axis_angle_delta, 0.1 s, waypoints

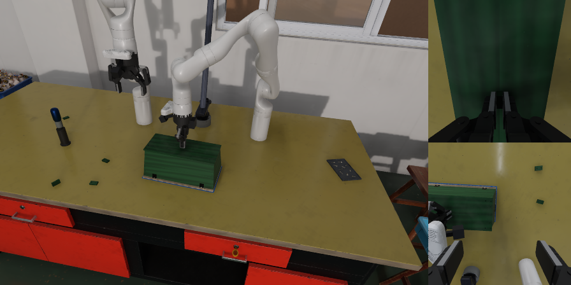R 473 -172 391, 0 0 -100, 0 -100 0, 85. L 434 7 166, 0 0 -100, -100 6 0, 7. Camera 1310 262 809, -81 -11 -58, -17 98 5

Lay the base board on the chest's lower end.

right position: -0.1 0.1 0.0
left position: 0.0 0.0 -0.4; rotation: -0.25 0.41 -0.88 0.3; gripper: 0.0
